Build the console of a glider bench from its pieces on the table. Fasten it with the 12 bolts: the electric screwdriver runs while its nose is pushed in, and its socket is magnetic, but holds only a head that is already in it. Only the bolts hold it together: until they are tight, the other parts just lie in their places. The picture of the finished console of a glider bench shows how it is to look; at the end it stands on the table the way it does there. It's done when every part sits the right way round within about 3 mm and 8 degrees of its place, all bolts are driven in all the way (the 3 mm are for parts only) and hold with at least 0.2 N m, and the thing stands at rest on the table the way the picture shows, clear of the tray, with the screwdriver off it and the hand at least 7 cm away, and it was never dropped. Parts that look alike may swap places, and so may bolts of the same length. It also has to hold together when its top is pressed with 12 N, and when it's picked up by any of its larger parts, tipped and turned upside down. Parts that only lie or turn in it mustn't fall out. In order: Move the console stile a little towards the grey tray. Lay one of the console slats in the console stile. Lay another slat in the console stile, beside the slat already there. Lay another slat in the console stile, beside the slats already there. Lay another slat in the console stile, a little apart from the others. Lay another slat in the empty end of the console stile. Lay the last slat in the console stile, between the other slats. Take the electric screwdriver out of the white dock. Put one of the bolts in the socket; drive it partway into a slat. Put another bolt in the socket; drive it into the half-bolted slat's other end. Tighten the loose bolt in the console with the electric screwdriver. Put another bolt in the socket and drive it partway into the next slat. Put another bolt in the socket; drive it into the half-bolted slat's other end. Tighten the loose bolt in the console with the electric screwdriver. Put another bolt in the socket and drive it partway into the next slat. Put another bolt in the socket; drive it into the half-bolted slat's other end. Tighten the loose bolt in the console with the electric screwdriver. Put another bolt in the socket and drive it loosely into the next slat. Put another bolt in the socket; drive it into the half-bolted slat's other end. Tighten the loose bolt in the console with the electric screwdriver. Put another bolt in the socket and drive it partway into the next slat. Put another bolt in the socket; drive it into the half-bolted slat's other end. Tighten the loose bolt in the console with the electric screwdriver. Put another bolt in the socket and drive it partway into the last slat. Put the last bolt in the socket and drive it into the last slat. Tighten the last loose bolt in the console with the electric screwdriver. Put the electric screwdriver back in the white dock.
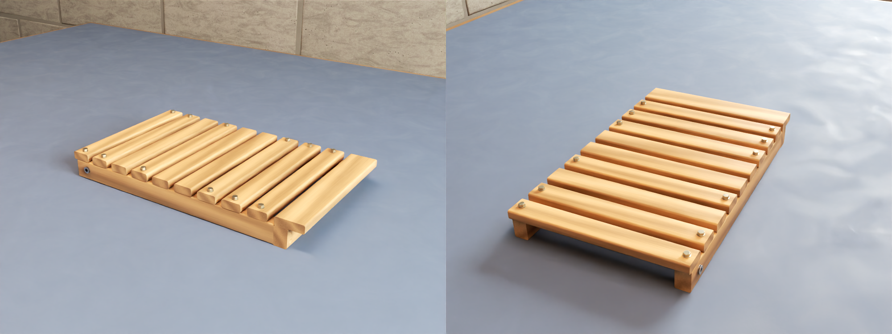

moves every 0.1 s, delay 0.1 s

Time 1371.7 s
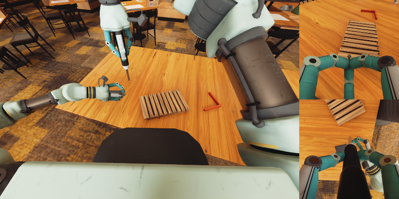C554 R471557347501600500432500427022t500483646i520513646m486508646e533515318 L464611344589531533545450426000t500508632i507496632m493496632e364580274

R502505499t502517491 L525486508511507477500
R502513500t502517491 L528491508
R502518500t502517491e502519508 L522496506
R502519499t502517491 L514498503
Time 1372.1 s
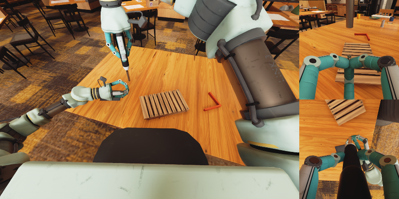C554 R471560348501600500432500427022t500483646i520513646m486508646e533518319 L472607347595510529530450419000t500508632i507496632m493496632e372595275

R502513498t502517491
Rt502517491
Rt502517491
Rt502517491
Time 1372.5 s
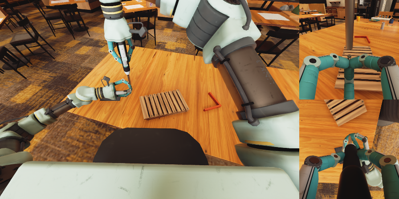C554 R471565348501600500432500427022t500483646i520513646m486508646e534522321 L473607347595510529530450419000t500508632i507496632m493496632e372596276

Rt502517491
Rt502517491
Rt502517491
Rt502517491
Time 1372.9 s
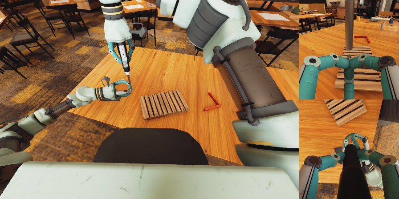C554 R471564348501600500432500427022t500483646i520513646m486508646e534522321 L473607347595510529530450419000t500508632i507496632m493496632e372596276

Rt502517491
Rt502517491
Rt502517491
Rt502517491
Rt502517491
Rt502517491
Rt502517491
Rt502517491
Rt502517491
Rt502517491
Rt502517491
Rt502517491
Rt502517491
R501498498500498500500t502517491
R501498499500495500500t502517491
R501498499500493500500t502517491
Rt502517491
Rt502517491
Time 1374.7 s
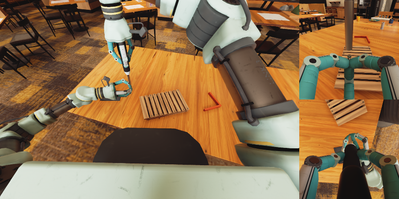C554 R471565348501600500436500423022t500483646i520513646m486508646e534521320 L473607347595510529530450419000t500508632i507496632m493496632e372596276

Rt502517491
Rt502517491
Rt502517491
Rt502517491
Rt502517491
Rt502517491
Rt502517491
Rt502517491
Rt502517491
Rt502517491
Rt502517491
Rt502517491
Rt502517491
Rt502517491
Rt502517491
Rt502517491
Rt502517491
Rt502517491
Rt502517491
Rt502517491
Rt502517491i472484482
Rt502517491
Rt502517491
Rt502517491
Rt502517491
Rt502517491
Rt502517491
Rt502517491
Rt502517491
Rt502517491
Rt502517491 L500496499
Rt502517491 L500494499
Rt502517491 L500491499
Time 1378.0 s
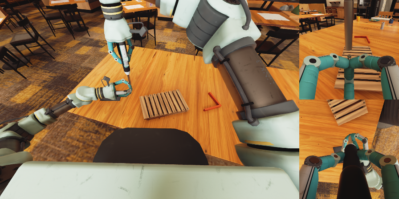C554 R471565348501600500437500423022t500483646i520513646m486508646e534521320 L473607347595510529530450419000t500508632i507496632m493496632e372595276

Rt502517491 L500491498
Rt502517491 L500493498
Rt502517491
Rt502517491 L500497499
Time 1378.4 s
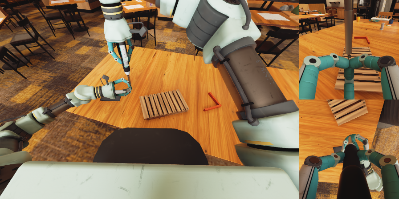C554 R471565348501600500437500423022t500483646i520513646m486508646e534521320 L473605347595510529530450419000t500508632i507496632m493496632e372594276

Rt502517491
Rt502517491
Rt502517491
Rt502517491
Rt502517491
Rt502517491
Rt502517491
Rt502517491
Rt502517491
Rt502517491
Rt502517491
Rt502517491
Rt502517491
Rt502517491
Rt502517491
Rt502517491 L502498499
Rt502517491 L502497499
Rt502517491
Rt502517491 L501496498
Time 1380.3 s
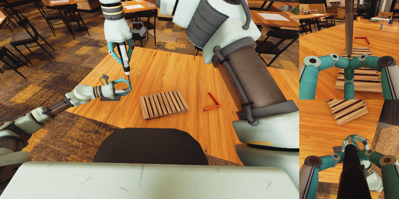C554 R471565348501600500437500423022t500483646i520513646m486508646e534521320 L473604347595510529530450419000t500508632i507496632m493496632e372594276

Rt502517491 L501496498
Rt502517491 L501495498
Rt502517491 L502495498
Rt502517491 L502495498
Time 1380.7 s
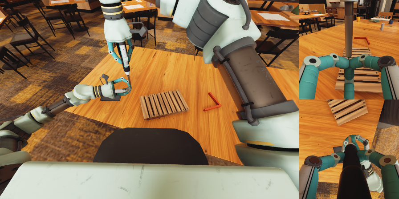C554 R471565348501600500437500423022t500483646i520513646m486508646e534521320 L473603347595510529530450419000t500508632i507496632m493496632e371593276

Rt502517491 L502495499t500496498i495503497m505503497
Rt502517491 L502495499i494503496m506504496
Rt502517491 Lt500495497i494504495m507504495
Rt502517491 Li493505495m508505494
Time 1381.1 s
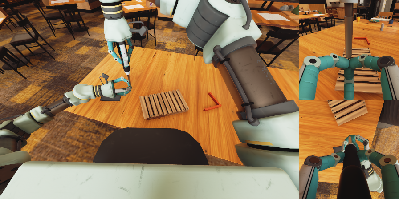C554 R471564348501600500437500423022t500483646i520513646m486508646e534521320 L473603347595510529530450419000t500507632i507495632m493495633e371593276

Rt502517491
Rt502517491
Rt502517491
Rt502517491
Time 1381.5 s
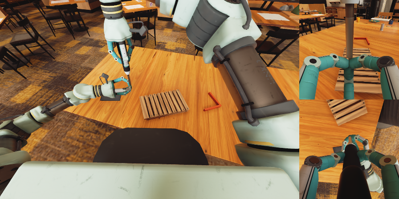C554 R471564348501600499437500423022t500483646i520513646m486508646e534521320 L473602347595510529530450419000t500507632i507495633m493495633e371593276

Rt502517491 L501497498
Rt502517491m522492487
Rt502517491
Rt502517491
Rt502517491
Rt502517491
Rt502517491 L501497499
Rt502517491 L501498499
Rt502517491 L501500498
Rt502517491 L501501497
Rt502517491
Rt502517491 L501500497
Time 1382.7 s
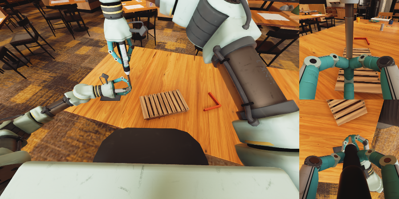C554 R471564348501600499437500423022t500483646i520513646m486508646e534521320 L473603347595510529530450419000t500507632i507496633m493496633e371593276

Rt502517491 L500499497
Rt502517491 L500498498
Rt502517491 L500497499t500497498i495503496m506503496
Rt502517491 L501497500i496503497m505503497
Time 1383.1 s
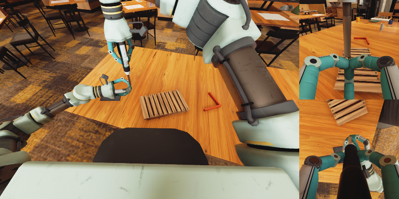C554 R471564348501600499437500423022t500483646i520513646m486508646e534521320 L473603346595510529530450419000t500507632i507496633m493496633e371593276

Rt502517491 L501497501m505503496
Rt502517491 L501496500
Rt502517491
Rt502517491
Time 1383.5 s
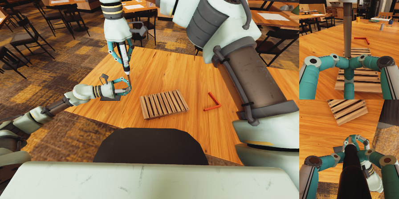C554 R471564348501600500437500423022t500483646i520513646m486508646e534521320 L473603347595510529530450419000t500507632i506496633m492495633e371593276

Rt502517491 L501497499
Rt502517491
Rt502517491
Rt502517491
Rt502517491
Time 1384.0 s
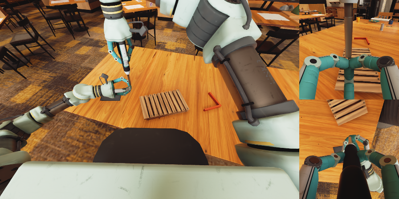C554 R471564348501600500437500423022t500483646i520513646m486508646e534521320 L473603347595510529530450419000t500507632i506495633m492495633e371593276

Rt502517491
Rt502517491
Rt502517491
Rt502517491 Li495504496m506504496
Rt502517491 Lt500496497m507504495
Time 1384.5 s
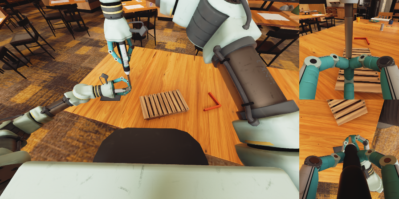C554 R471564348501600499437500423022t500483646i520513646m486508646e534521320 L473603347595510529530450419000t500507632i506495633m492495633e371593276

Rt502517491 Li494504495
Rt502517491 Lt500495496i493505494m508505494
Rt502517491 L501500499
Rt502517491 L501501499
Rt502517491 L501501500
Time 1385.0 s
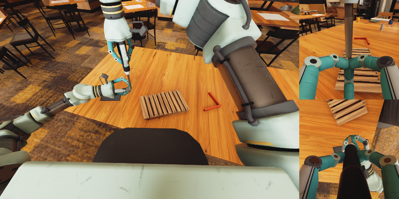C554 R471564348501600499437500423022t500483646i520513646m486508646e534521320 L473603347595510529530450419000t500507632i506496632m492495633e371593276

Rt502517491
Rt502517491
Rt502517491
Rt502517491 L501498499
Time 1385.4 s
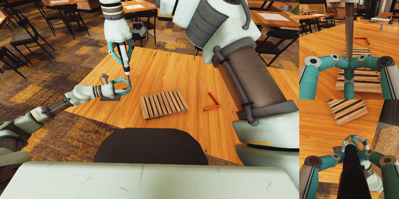C554 R471565348501600500437500423022t500483646i520513646m486508646e534521320 L473603347595510529530450419000t500507632i506496632m493496633e371594276

Rt502517491
Rt502517491 L501497498t500496497i494504495m507504495
Rt502517491 L501496498
Rt502517491i473483482 Lt500497498i496503496m505503496
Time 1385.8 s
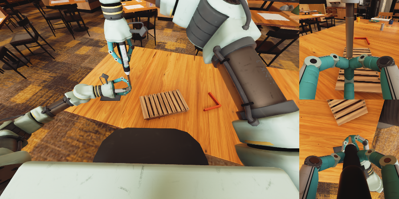C554 R471565348501600500437500423022t500483646i520513646m486508646e534521320 L473603347595510529530450419000t500507632i506496632m493496633e371593276

Rt502517491 Li496503497
Rt502517491
Rt502517491
Rt502517491
Rt502517491
Rt502517491
Rt502517491
Rt502517491
Rt502517491
Rt502517491
Rt502517491
Rt502517491
Rt502517491
Rt502517491 L501499498
Rt502517491i472484482 Lt500498498m504503497
Rt502517491 L501501499t500498499i497503498
Rt502517491 L501502499i498502498m503502498
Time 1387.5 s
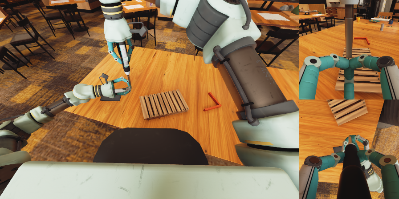C554 R471565348501600500437500423022t500483646i520513646m486508646e534521320 L473603347595510529530450419000t500507632i506496632m493496633e371593276

Rt502517491 L501504499t500499499
Rt502517491 L501506499
Rt502517491 L501507499
Rt502517491 L501507499m502501498
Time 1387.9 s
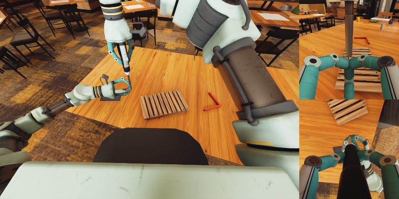C554 R471565348501600500437500423022t500483646i520513646m486508646e534522320 L473605347595510529530450419000t500508632i507496632m493496633e372595276

Rt502517491 L501505499i498501499
Rt502517491
Rt502517491 L501500498t500499500
Rt502517491 L501497499
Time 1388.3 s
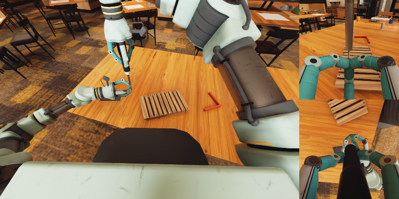C554 R471565348501600500437500423022t500483646i520513646m486508646e534521320 L473607347595510529530450419000t500507632i506496632m493496633e372596275

Rt502517491 L501497499
Rt502517491
Rt502517491
Rt502517491
Rt502517491
Rt502517491 L501499499
Rt502517491 L501501500
